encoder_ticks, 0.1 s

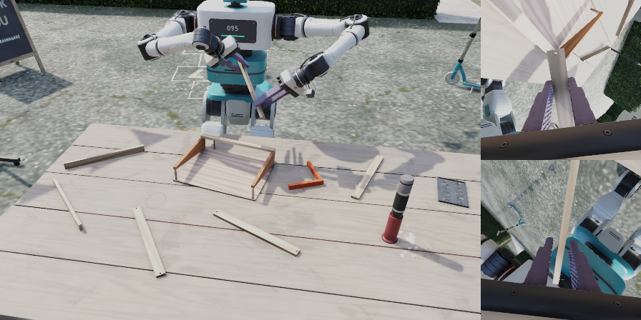R joints 85 13 -69 79 -47 95 -122, 329 70 314, -66 44 -61, 4 -79 -62, 27. L joints 113 61 -123 99 -28 53 51, 472 158 224, 4 -79 -61, 66 -44 61, 25. Torso joints 332. Base. Camera 1807 294 875, -82 -13 -56, -16 99 0
3018,2194,1263,2947,1518,3134,664,27,3335,2744,648,3170,1729,2651,2632,25,332,0,0,2048

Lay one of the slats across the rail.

3033,2195,1272,2915,1527,3165,653,27,3335,2743,649,3169,1730,2651,2632,15,332,0,0,2048
